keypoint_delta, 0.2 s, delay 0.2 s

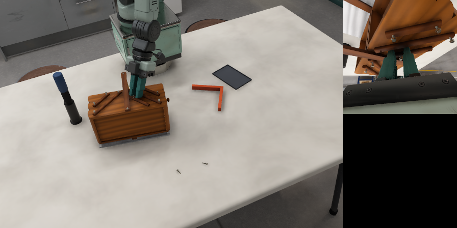R -182 748 866, -25 88 -40, 82 -3 -58, 18. Camera 920, -5 70 71, 100 8 0

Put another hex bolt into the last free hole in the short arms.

R500498500504500497497500502
